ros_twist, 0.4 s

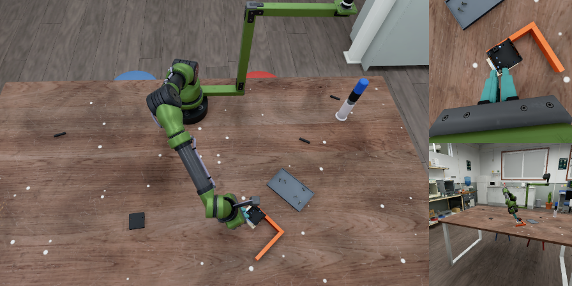R 486 183 67, -16 45 -88, 95 33 0, 10. Camera 773 56 1013, -51 4 -86, 4 100 2

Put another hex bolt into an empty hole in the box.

twist: {linear: {x: -0.001, y: 0.004, z: 0.048}, angular: {x: -0.02, y: 0.01, z: 0.00}}
gripper: {position: 0.014}
